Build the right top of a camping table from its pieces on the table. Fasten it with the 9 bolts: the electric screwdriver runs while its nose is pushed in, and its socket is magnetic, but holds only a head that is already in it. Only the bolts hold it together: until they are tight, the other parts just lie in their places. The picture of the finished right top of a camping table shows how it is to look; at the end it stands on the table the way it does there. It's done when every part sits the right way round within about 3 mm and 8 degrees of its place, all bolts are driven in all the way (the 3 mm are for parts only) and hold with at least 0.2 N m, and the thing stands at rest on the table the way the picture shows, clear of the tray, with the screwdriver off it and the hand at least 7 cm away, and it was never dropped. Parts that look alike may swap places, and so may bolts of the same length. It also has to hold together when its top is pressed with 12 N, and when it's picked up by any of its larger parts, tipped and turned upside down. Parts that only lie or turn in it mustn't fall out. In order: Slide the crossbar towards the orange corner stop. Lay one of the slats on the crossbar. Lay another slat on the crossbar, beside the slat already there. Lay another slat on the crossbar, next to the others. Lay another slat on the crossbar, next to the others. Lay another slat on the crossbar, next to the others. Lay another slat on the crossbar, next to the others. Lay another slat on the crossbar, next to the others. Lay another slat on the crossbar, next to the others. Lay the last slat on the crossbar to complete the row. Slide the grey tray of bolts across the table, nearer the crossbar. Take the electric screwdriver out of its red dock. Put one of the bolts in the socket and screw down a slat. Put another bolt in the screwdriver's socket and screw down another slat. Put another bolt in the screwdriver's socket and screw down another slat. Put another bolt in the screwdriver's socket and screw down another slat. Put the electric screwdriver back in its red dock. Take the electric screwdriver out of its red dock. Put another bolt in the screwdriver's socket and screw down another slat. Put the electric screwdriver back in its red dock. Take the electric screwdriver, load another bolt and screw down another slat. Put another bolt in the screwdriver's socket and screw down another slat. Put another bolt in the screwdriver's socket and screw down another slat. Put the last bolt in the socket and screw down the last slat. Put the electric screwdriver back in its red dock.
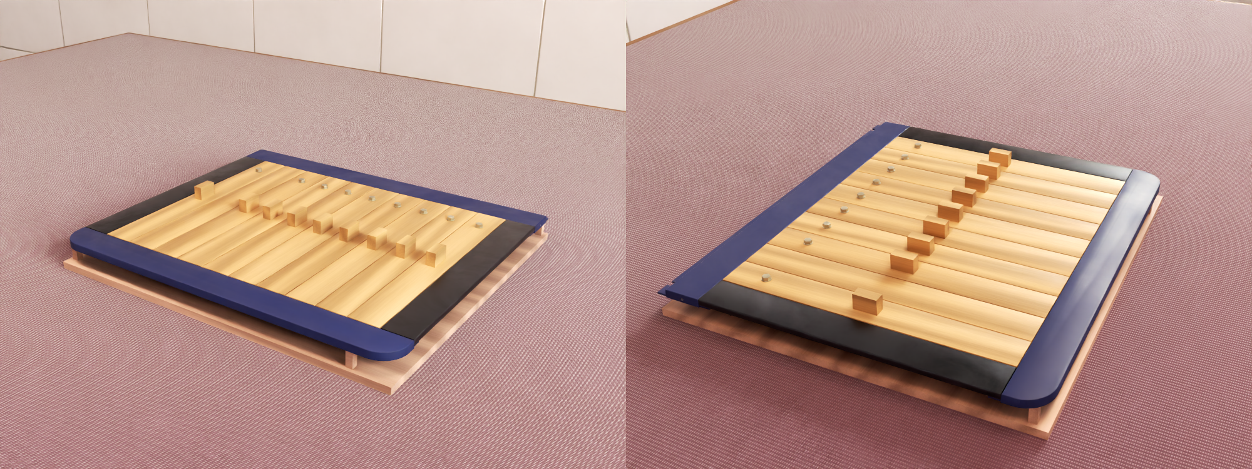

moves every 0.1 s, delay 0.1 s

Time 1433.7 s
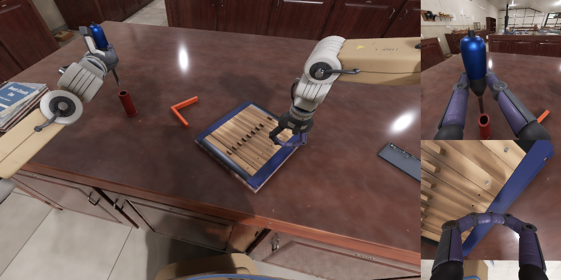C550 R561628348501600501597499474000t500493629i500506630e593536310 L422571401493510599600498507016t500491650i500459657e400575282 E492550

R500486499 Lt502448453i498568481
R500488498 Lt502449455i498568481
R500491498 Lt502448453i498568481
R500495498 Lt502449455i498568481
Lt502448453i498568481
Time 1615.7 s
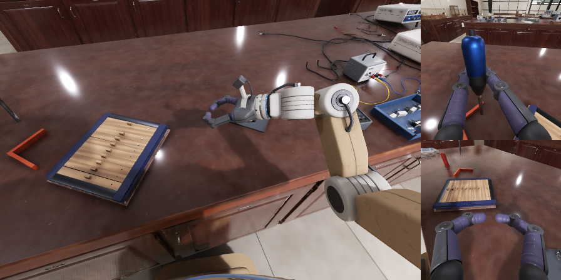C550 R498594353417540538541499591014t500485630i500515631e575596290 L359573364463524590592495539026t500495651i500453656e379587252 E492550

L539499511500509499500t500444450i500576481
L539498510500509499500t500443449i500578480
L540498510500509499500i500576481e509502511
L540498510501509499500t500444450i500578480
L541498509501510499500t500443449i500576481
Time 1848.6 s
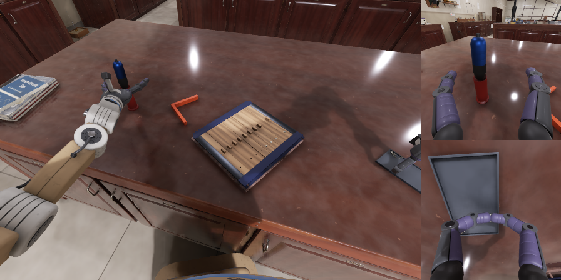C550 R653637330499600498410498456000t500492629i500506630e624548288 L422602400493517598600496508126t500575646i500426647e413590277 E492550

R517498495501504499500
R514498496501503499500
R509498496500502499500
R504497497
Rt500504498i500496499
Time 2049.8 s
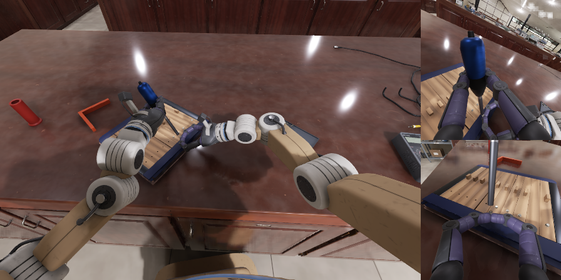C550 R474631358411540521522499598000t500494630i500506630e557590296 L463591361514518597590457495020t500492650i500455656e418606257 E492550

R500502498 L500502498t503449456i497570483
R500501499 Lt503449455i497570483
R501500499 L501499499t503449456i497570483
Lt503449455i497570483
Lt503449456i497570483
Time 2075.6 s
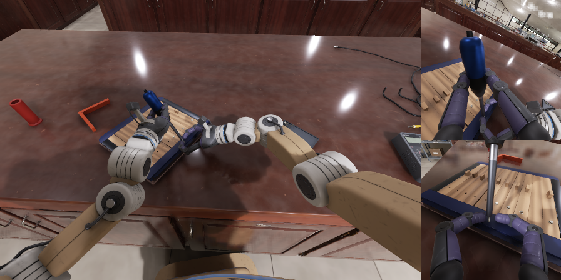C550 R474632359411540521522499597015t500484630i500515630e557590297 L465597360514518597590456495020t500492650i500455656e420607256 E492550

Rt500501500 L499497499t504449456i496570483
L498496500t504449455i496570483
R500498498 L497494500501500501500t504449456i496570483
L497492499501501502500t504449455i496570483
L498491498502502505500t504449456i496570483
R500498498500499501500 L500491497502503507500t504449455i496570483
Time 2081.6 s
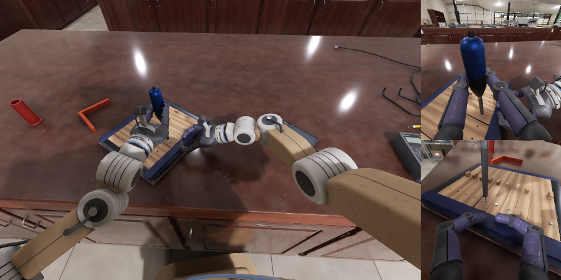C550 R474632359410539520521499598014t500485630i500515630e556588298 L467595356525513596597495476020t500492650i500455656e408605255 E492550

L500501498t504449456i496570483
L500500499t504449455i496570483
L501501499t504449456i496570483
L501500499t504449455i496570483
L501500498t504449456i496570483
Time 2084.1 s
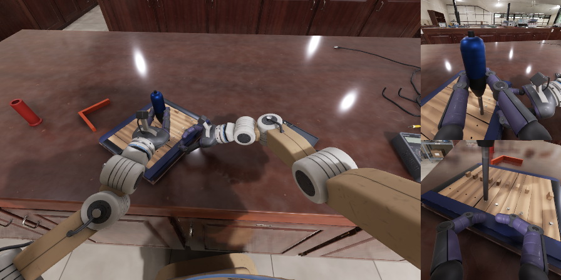C550 R474632359410539520521499598014t500485630i500515630e556588298 L467598356525512596597495475020t500492650i500455656e408605254 E492550

Lt504449455i496570483
Lt504449456i496570483
L500504498t504449455i496570483
Lt504449456i496570483
L500503498499500500500t504449455i496570483
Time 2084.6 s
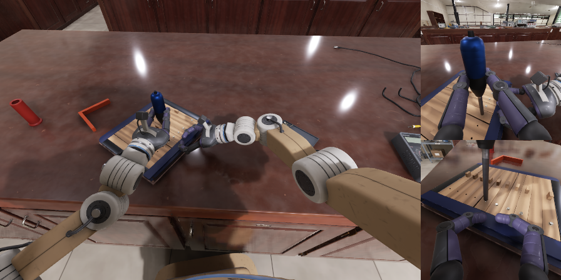C550 R474632359410539520521499598014t500485630i500515630e556588298 L467599356525512596597496475020t500492650i500455656e408605254 E492550

Lt504449456i496570483
L501503499t504449455i496570483
L501504499t504449456i496570483
Lt504449455i496570483
L500503498t504449456i496570483
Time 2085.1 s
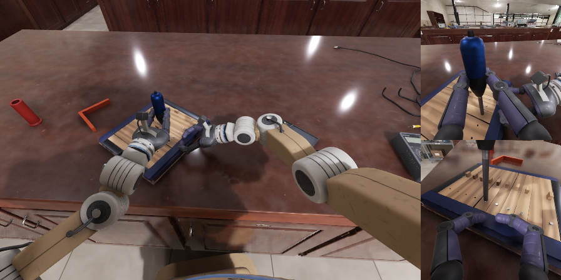C550 R474632359410539520521499598014t500485630i500515630e556588298 L467599357525512596597496475020t500492650i500455656e408605254 E492550

L500503498t504449455i496570483
Lt504449456i496570483
Lt504449455i496570483
Lt504449456i496570483
Lt504449455i496570483
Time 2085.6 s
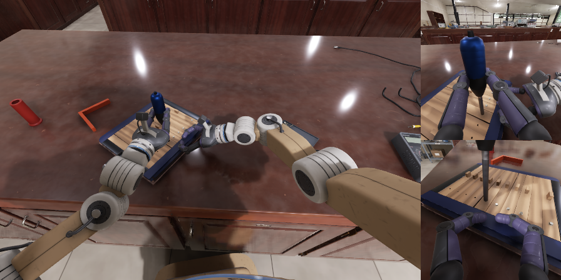C550 R474632359410539520521499598014t500485630i500515630e556588298 L467599356525512596597496475020t500492650i500455656e408605254 E492550

Lt504449456i496570483
L500504499t504449455i496570483
L500503499499501500500t504449456i496570483
Lt504449455i496570483
L500503498t504449456i496570483
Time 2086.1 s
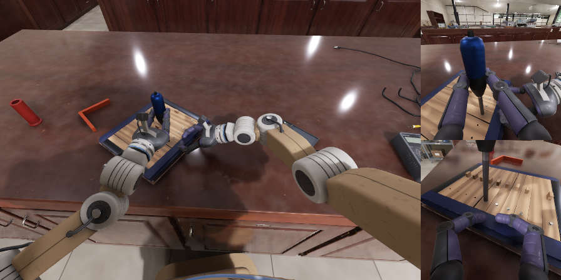C550 R474632359410539520521499598014t500485630i500515630e556588298 L467599357526512596597496475020t500492650i500455656e408605254 E492550

Lt504449455i496570483
Lt504449456i496570483
Lt504449455i496570483
Lt504449456i496570483
Lt504449455i496570483
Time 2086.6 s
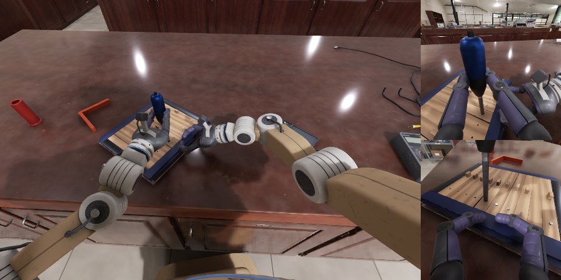C550 R474632359410539520521499598014t500485630i500515630e556588298 L467599356526513596597496474020t500492650i500455656e407605254 E492550

L501503499t504449456i496570483
Lt504449455i496570483
Lt504449456i496570483
L500503498t504449455i496570483
Lt504449456i496570483
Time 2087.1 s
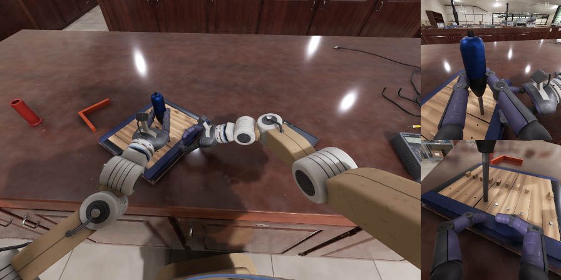C550 R474632359410539520521499598014t500485630i500515630e556588298 L467600357526513596597496474020t500492650i500455656e408605254 E492550

Lt504449455i496570483
Lt504449456i496570483
L501503499t504449455i496570483
Lt504449456i496570483
Lt504449455i496570483
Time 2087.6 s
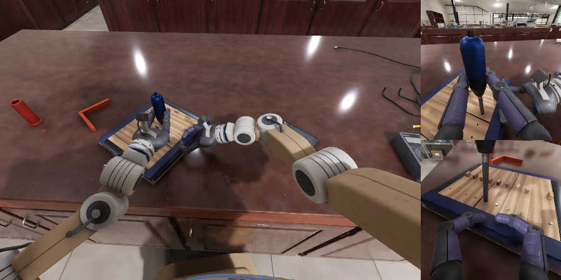C550 R474632359410539520521499598014t500485630i500515630e556588298 L467600357526513596597496474020t500492650i500456656e408605254 E492550

L500503498t504449456i496570483
Lt504449455i496570483
Lt504449456i496570483
Lt504449455i496570483
Lt504449456i496570483
Lt504449455i496570483
Lt504449456i496570483
Lt504449455i496570483
Lt504449456i496570483
Lt504449455i496570483
Lt504449456i496570483
Lt504449455i496570483
Lt504449456i496570483
Lt504449455i496570483
Lt504449456i496570483
Lt504449455i496570483
Lt504449456i496570483
Lt504449455i496570483
L500501499t504449456i496570483
L500499499t504449455i496570483
L500496498t504449456i496570483
R501498498 L501493498t504449455i496570483
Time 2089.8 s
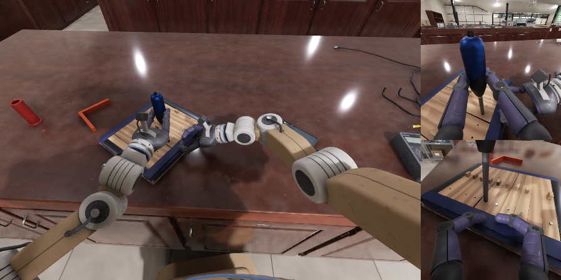C550 R474632359410539520521499598014t500485630i500515630e556588298 L467599356526513596597496474020t500492650i500456656e408605254 E492550

R501497498 L501491499t504449456i496570483
R501496498 L501489499t504449455i496570483
R501495497 L500489498501501500500t504449456i496570483
R501495497 L501493498t504449455i496570483
L501496499t504449456i496570483
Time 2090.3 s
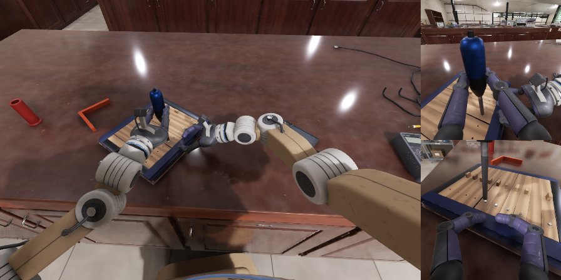C550 R474631359410539520521499598014t500485630i500515630e556589297 L467596356527513596596495474020t500492650i500456656e407605255 E492550

Lt504449455i496570483
Lt504449456i496570483
R500498498 L500498499t504449455i496570483
Lt504449456i496570483
Lt504449455i496570483
Lt504449456i496570483
Lt504449455i496570483
Lt504449456i496570483
Lt504449455i496570483
Lt504449456i496570483
Lt504449455i496570483
Lt504449456i496570483
Lt504449455i496570483
Lt504449456i496570483
Lt504449455i496570483
Lt504449456i496570483
Lt504449455i496570483
Lt504449456i496570483
Lt504449455i496570483
Lt504449456i496570483
Lt504449455i496570483
Lt504449456i496570483
Lt504449455i496570483
Lt504449456i496570483
Lt504449455i496570483
Lt504449456i496570483
Lt504449455i496570483
Lt504449456i496570483
Lt504449455i496570483
Lt504449456i496570483
Lt504449455i496570483
Lt504449456i496570483
Lt504449455i496570483
Lt504449456i496570483
Lt504449455i496570483
Lt504449456i496570483
Lt504449455i496570483
Lt504449456i496570483
Lt504449455i496570483
Lt504449456i496570483
Lt504449455i496570483
Lt504449456i496570483
Lt504449455i496570483
Lt504449456i496570483
Lt504449455i496570483
Lt504449456i496570483
Lt504449455i496570483
Lt504449456i496570483
Lt504449455i496570483
Lt504449456i496570483
Lt504449455i496570483
Lt504449456i496570483
Lt504449455i496570483
Lt504449456i496570483
Lt504449455i496570483
Lt504449456i496570483
R501497498 Lt504449455i496570483
R502495498 L500495499t504449456i496570483
R503492498 L500492499t504449455i496570483
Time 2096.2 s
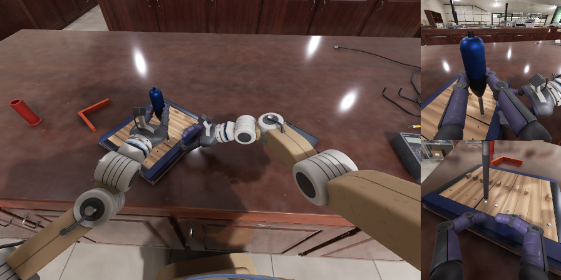C550 R474631359410539520521499598014t500485630i500515630e557589297 L467596356527513595596495473020t500492650i500456656e407605255 E492550

R506487497 L500488499t504449456i496570483
R511481496 L499485500500499500500t504449455i496570483
R516476495 L495482501500498501500t504449456i496570483
R520472494 L489482504500497501500t504449455i496570483
R524469493 L481484507500496501500t504449456i496570483e490492509
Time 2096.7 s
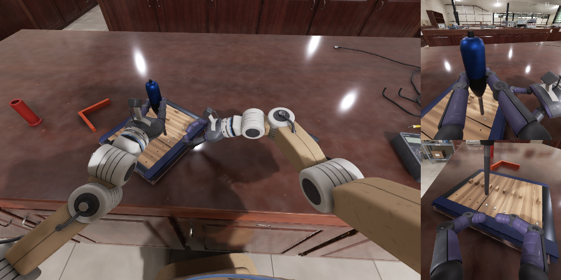C550 R481621357410540520522499598014t500485630i500515630e562593294 L464588357524513596597496476020t500492650i500456656e407603257 E492550

R528466493 L473487510501495502500t504449455i496570483
R531464493e527496504 L467490512501493503500t504449456i496570483
R531463493e535491507 L465492512500492502500t504449455i496570483
R528466492e536488508 L465493511500492502500t504449456i496570483
R526468492e533486507 L465493510500492502500t504449455i496570483
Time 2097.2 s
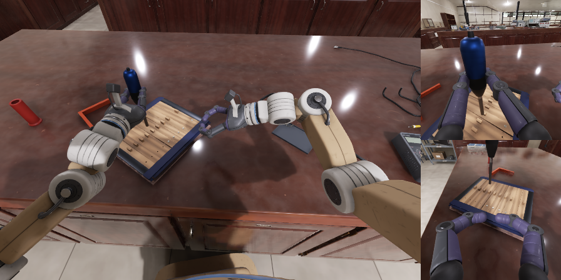C550 R494605354411540521522499597014t500485630i500515630e573593294 L450584363514514598599498486020t500492650i500456656e402600259 E492550

R523471493e529486506 L463493509501492502500t504449456i496570483
R519476495e523487505 L462493508501492502500t504449455i496570483
R513483496 L461493508500492502500t504449456i496570483
R508489497e510492503 L462492507500492502500t504449455i496570483
L460493506500491502500t504449456i496570483
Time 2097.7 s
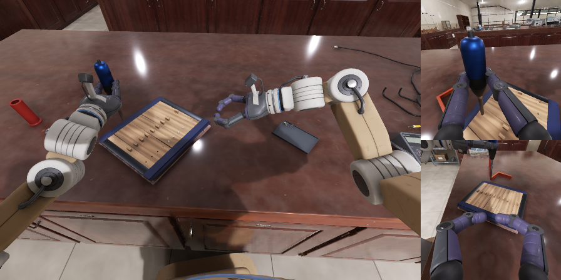C550 R504594352410539520522499598014t500485630i500515630e586588296 L430582368500513599600502500020t500492650i500456656e395597259 E492550

L461493504500492502500t504449455i496570483
L463492503500492501500t504449456i496570483e488492500
L463493502500492501500t504449455i496570483
L462493501500492501500t504449456i496570483
L461493499500492502500t504449455i496570483
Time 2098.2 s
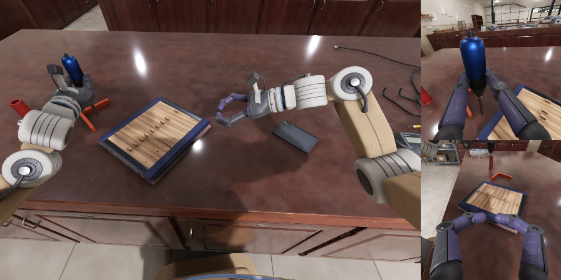C550 R505593352410539520522499598014t500485630i500515630e588587296 L410579371485513598599504514020t500492650i500456656e390593258 E492550

L459493498500492501500t504449456i496570483e488492496
L460494497500492501500t504449455i496570483
L462493497500492501500t504449456i496570483
L464493496500492501500t504449455i496570483
L464493495500493501500t504449456i496570483e490493496
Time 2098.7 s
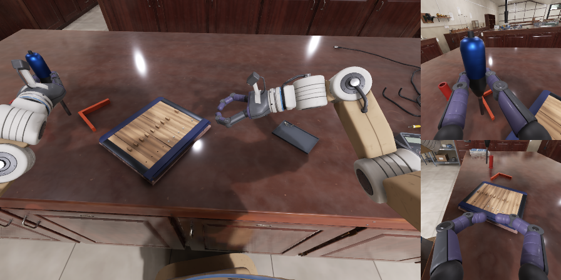C550 R505593352410539520521499598014t500485630i500515630e588587296 L389577370472513595596505528020t500492650i500456656e384590256 E492550

L461493493500492501500t504449455i496570483
L460492492501492501500t504449456i496570483
L461493491500492501500t504449455i496570483
L463492489500492500500t504449456i496570483e490492495
L463492488500492500500t504449455i496570483
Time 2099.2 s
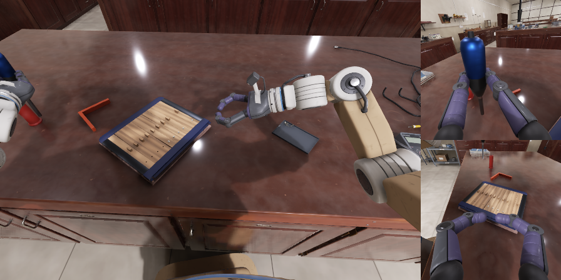C550 R505593352410539520521499598014t500485630i500515630e588587296 L368574367459512590591506541020t500492650i500456656e379587253 E492550

L464492488500492500500t504449456i496570483
L466493487500493500500t504449455i496570483
L466494486501493500500t504449456i496570483e492494493
L465494485501492500500t504449455i496570483
L464492483500492500500t504449456i496570483
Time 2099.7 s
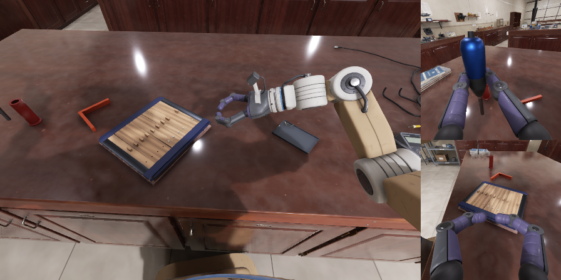C550 R505593352410539520521499598014t500485630i500515630e588587296 L349572361447512584585505553020t500492650i500456656e374583248 E492550

L464492482500492500500t504449455i496570483
L465492481500492500500t504449456i496570483e492492492
L466492480501492500500t504449455i496570483
L468491480501493499500t504449456i496570483
L469492479501493499500t504449455i496570483
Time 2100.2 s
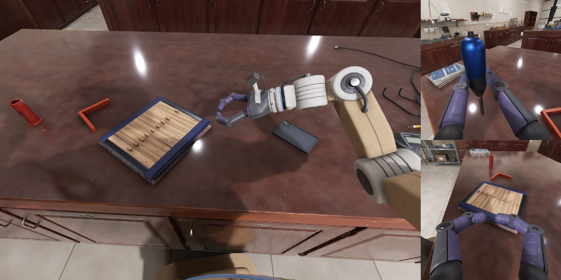C550 R505593352410539520521499598014t500485630i500515630e588587296 L330569352436512576577503564020t500492650i500456656e370580244 E492550

L469492478501493499500t504449456i496570483
L468492475500492499500t504449455i496570483e493492490
L468492474501492499500t504449456i496570483
L469491474501492499500t504449455i496570483
L470492475501493499500t504449456i496570483
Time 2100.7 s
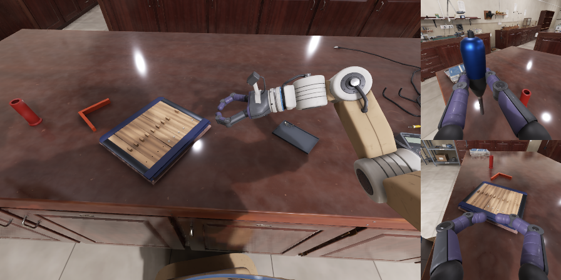C550 R505593352410539520521499598014t500485630i500515630e588587296 L313566340427512568568500573020t500492650i500456656e367577238 E492550

L473492476501493499500t504449455i496570483e495493492
L479494479501494499500t504449456i496570483
L484493483501495499500t504449455i496570483
L491495489t504449456i496570483
L495496492500498500500t504449455i496570483
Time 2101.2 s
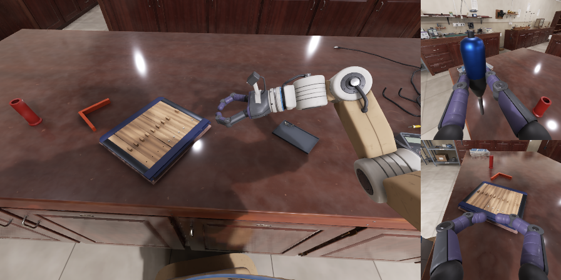C550 R505593352410539520521499598014t500485630i500515630e588587296 L300564330421513560560497580020t500492650i500456656e365575233 E492550

L498497495t504449456i496570483
Lt504449455i496570483
Lt504449456i496570483
Lt504449455i496570483
Lt504449456i496570483
Lt504449455i496570483
Lt504449456i496570483
Lt504449455i496570483
Lt504449456i496570483
Lt504449455i496570483 B500502495
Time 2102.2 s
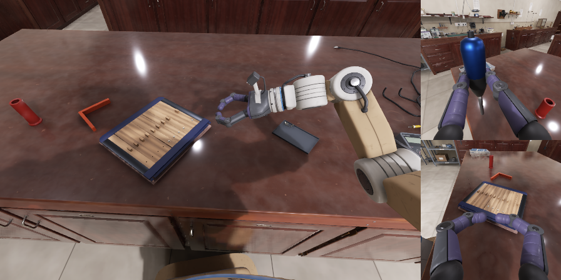C550 R505593352410539520522499598014t500485630i500515630e588587296 L299564329420513559559497580020t500492650i500456656e364574233 E492550

Lt504449456i496570483 B500507482
Lt504449455i496570483 B500514465
Lt504449456i496570483 B501521450
Lt504449455i496570483 B501526439
Lt504449456i496570483 B501528432
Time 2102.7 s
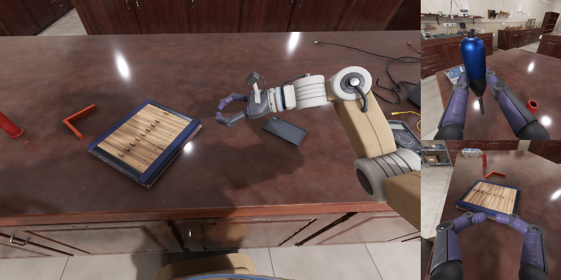C550 R505593352410539520522499598014t500485630i500515630e588587299 L299564329420513559559497580020t500492650i500456656e365574230 E492550

Lt504449455i496570483 B501529431
Lt504449456i496570483 B501526436
Lt504449455i496570483 B501522447
Lt504449456i496570483 B500516462
Lt504449455i496570483 B500509480
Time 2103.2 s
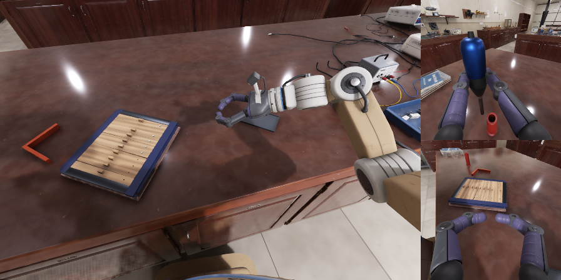C550 R505593352410539520522499598014t500485630i500515630e589587296 L300564329420513559559497581020t500492650i500456656e365574233 E492550

L502496498500501500500t504449456i496570483
Lt504449455i496570483
Lt504449456i496570483
Lt504449455i496570483
Lt504449455i496570483
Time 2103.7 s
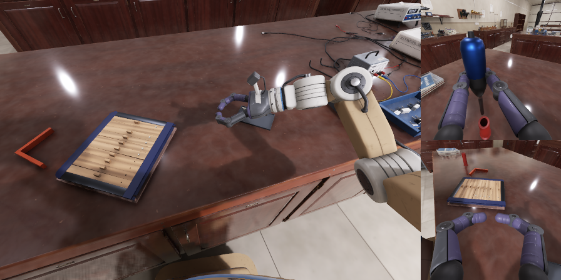C550 R505593352410539520522499598014t500485630i500515630e588587296 L299563329421513560560497580020t500492650i500456656e364574233 E492550

Lt504449455i496570483
Lt504449455i496570483
Lt504449455i496570483
Lt504449455i496570483
Lt504449455i496570483
Lt504449455i496570483
Lt504449455i496570483
Lt504449455i496570483
Lt504449455i496570483
Lt504449455i496570483
Lt504449455i496570483
Lt504449455i496570483 E501500
Lt504449455i496570483 E516500
Lt504449455i496570483 E545500
Lt504449455i496570483 E579500
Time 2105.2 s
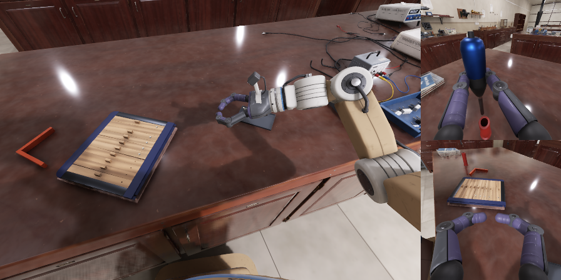C550 R508593352411539523524499597014t500485630i500515630e590587294 L302564335423513562562497578020t500492650i500456656e364574236 E494550

Lt504449456i496570483 E605500
Lt504449455i496570483 E613500
Lt504449455i496570483 E600500
Lt504449455i496570483 E570500
Lt504449455i496570483
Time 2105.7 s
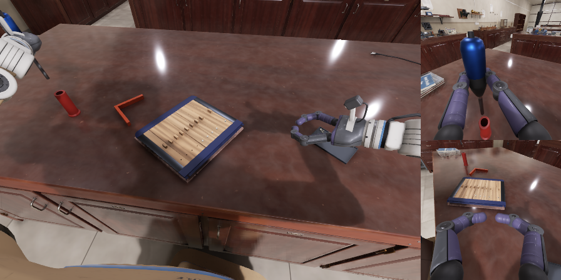C550 R561593335430539560565499576014t500485630i500515630e608587246 L369564412459513590591497542020t500492650i500456656e380574296 E520550

Lt504449455i496570483
Lt504449455i496570483
Lt504449455i496570483
Lt504449455i496570483
Lt504449455i496570483
Lt504449455i496570483
Lt504449455i496570483
Lt504449456i496570483
L500500498t504449455i496570483
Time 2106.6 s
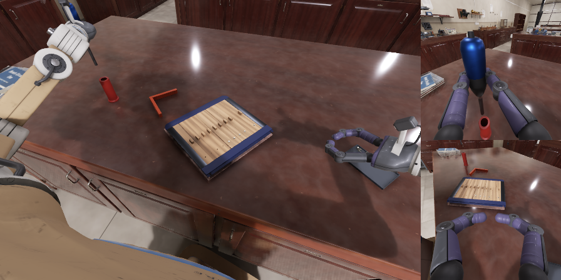C550 R574593325439539569575499566014t500485630i500515630e609587231 L394564428471513595595497530020t500492650i500456656e390574311 E528550

L501502498t504449455i496570483
L501507497t504449455i496570483
L501510497t504449455i496570483
L501513497t504449455i496570483
L501512498t504449455i496570483
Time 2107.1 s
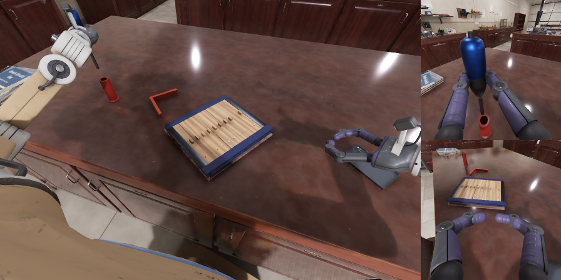C550 R574593325439539569575499566014t500485630i500515630e609587231 L394569427471513595596497529020t500492650i500456656e390576310 E528550

L501508497500499499500t504449455i496570483
L501504497t504449455i496570483
Lt504449455i496570483
L500499498t504449456i496570483
Lt504449455i496570483
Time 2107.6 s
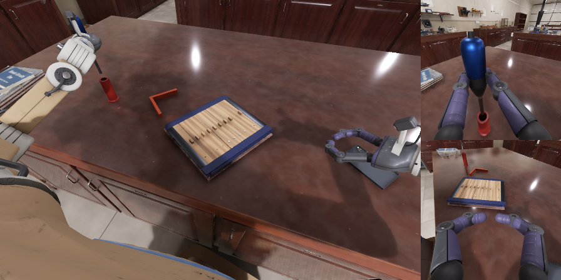C550 R574593325439539569575499566014t500485630i500515630e609587231 L394572427471514595595496530020t500492650i500456656e391578310 E528550

Lt504449455i496570483
Lt504449455i496570483
Lt504449455i496570483
Lt504449455i496570483
Lt504449455i496570483
Lt504449455i496570483
Lt504449455i496570483
Lt504449455i496570483
Lt504449456i496570483
Lt504449455i496570483
Lt504449455i496570483
Lt504449455i496570483
L500499498t504449455i496570483
L500503498500501501500t504449455i496570483
L500508499t504449455i496570483
L501512499t504449455i496570483e502502500
L501515498t504449455i496570483
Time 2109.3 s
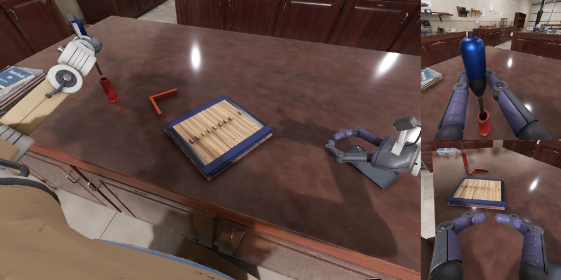C550 R574593326439539569575499566014t500485630i500515630e609587231 L394575427471513595596497529020t500492650i500456656e391579309 E528550

L500518498t504449455i496570483
L500524498t504449456i496570483
L500529498t504449455i496570483
L501530498t504449455i496570483e509511500
L501529498t504449455i496570483
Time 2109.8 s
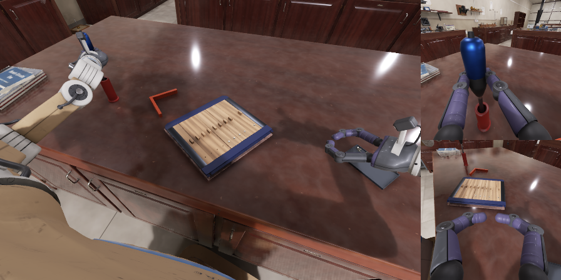C550 R574593326439539569575499566014t500485630i500515630e609587231 L394588427471514595596497529020t500492650i500456656e394583308 E528550

L500525498t504449455i496570483
L500518498t504449455i496570483
L501511498t504449455i496570483
L500503499t504449455i496570483
L500500499t504449455i496570483
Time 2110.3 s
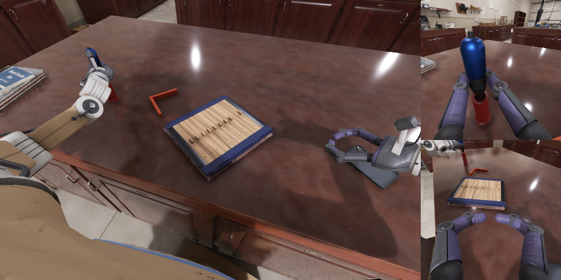C550 R574593325439539569575499566014t500485630i500515630e609587231 L394599427471513595596497529020t500492650i500456656e396586307 E528550

L500498498t504449455i496570483
Lt504449456i496570483
Lt504449455i496570483
Lt504449455i496570483
L501498499t504449455i496570483
L501500499t504449455i496570483
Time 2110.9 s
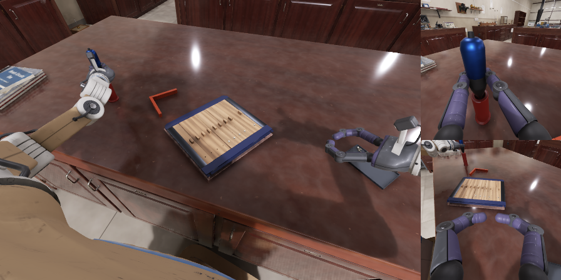C550 R574593325439539569575499566014t500485630i500515630e609587231 L394600427471513595596497529020t500492650i500456656e397587307 E528550

L500501498t504449455i496570483
L500502498t504449455i496570483
L500502498t504449455i496570483
L501501498t504449455i496570483
L500500498t504449455i496570483
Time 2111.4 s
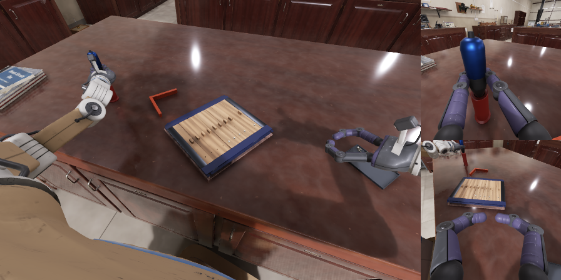C550 R574593325439539569575499566014t500485630i500515630e609587231 L394602427471513595596497529020t500492650i500456656e398588308 E528550

L500500498t504449455i496570483
L501500498t504449455i496570483
L501500498t504449456i496570483
L501500499t504449455i496570483
L501500499t504449455i496570483
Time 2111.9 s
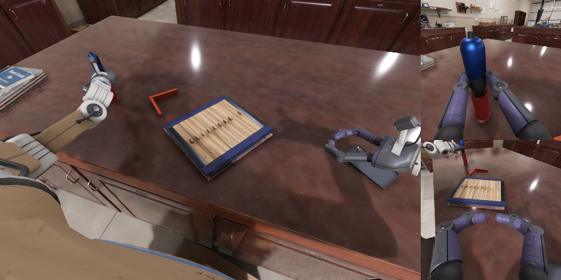C550 R574593325439539569575499566014t500485630i500515630e609587231 L394603427471513595596497529020t500492650i500456656e398588307 E528550

L501499498t504449455i496570483
Lt504449456i496570483
Lt504449455i496570483
L500497499t504449456i496570483
Lt504449455i496570483
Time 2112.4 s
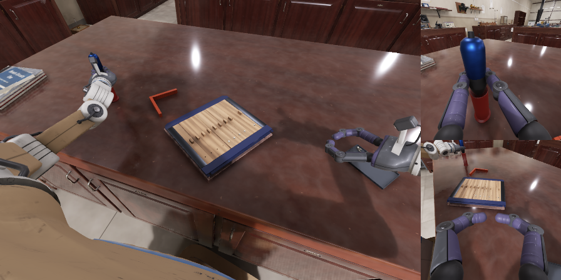C550 R574593326439539569575499566014t500485630i500515630e609587232 L394604428471513595596497529020t500492650i500456656e399588308 E528550

L501497498t504449456i496570483
L501497498t504449455i496570483
Lt504449456i496570483
Lt504449455i496570483
Lt504449455i496570483
